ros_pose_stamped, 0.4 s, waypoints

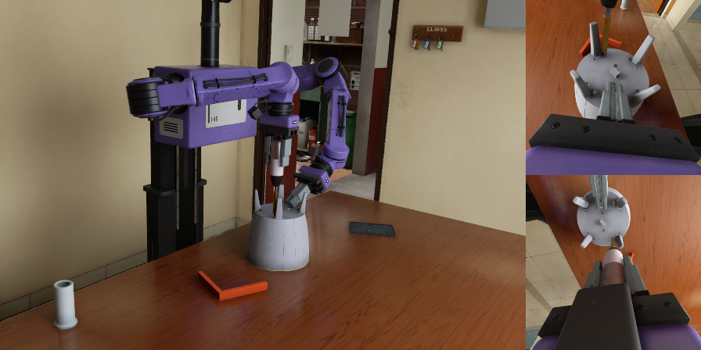R 486 -196 299, 0 0 -100, 100 2 0, 35. L 475 -99 160, -14 -81 -57, -99 17 0, 2. Base. Camera 1288 -1297 619, -59 77 -26, 79 62 4
right_pose: {position: {x: 0.4864, y: -0.1963, z: 0.2992}, orientation: {x: 0.700, y: 0.714, z: -0.002, w: 0.001}}
right_gripper: {position: 0.0354}
left_pose: {position: {x: 0.4751, y: -0.0994, z: 0.1597}, orientation: {x: 0.571, y: -0.677, z: 0.300, w: 0.356}}
left_gripper: {position: 0.0019}
base: {forward: 0.0000, left: 0.0000, turn_left: 0.000}

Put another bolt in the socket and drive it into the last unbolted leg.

right_pose: {position: {x: 0.4881, y: -0.1959, z: 0.2977}, orientation: {x: 0.700, y: 0.714, z: -0.002, w: 0.001}}
right_gripper: {position: 0.0256}
left_pose: {position: {x: 0.4747, y: -0.0993, z: 0.1573}, orientation: {x: 0.572, y: -0.677, z: 0.298, w: 0.355}}
left_gripper: {position: 0.0059}
